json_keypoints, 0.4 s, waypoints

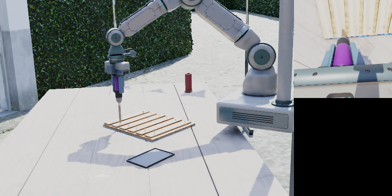R 570 321 172, 0 0 -100, -97 24 0, 31. Base. Camera -453 1706 574, 52 -82 -25, -85 -53 -4
{"arm": {"points": [570.1, 320.5, 291.6, 594.8, 314.7, 171.6, 545.7, 326.9, 171.6]}, "base": [0.0, 0.0, 0.000]}

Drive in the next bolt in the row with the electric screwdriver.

{"arm": {"points": [526.2, 330.4, 299.0, 536.7, 328.1, 179.0, 516.1, 333.1, 179.0]}}
